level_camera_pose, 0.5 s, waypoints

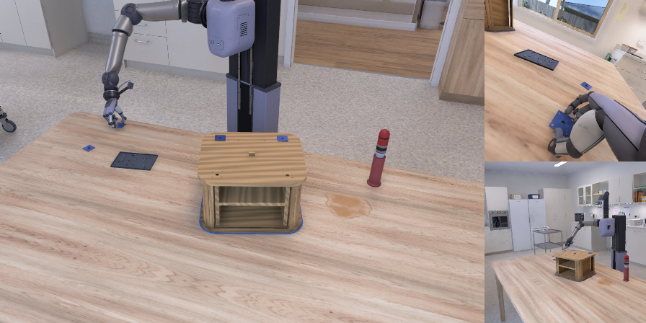R -490 900 1591, 42 89 -17, -37 0 -93, 18, tips 14 18 91, 14 60 91, 5 38 52, -8 36 47. Base. Camera 912, 0 56 83, 100 -1 0
R377725648542589483463500407018t500500500i500500500m500500500r500500500 B500500500

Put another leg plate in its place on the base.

R378678647542589483463500407003t501505498i501494498r500499501
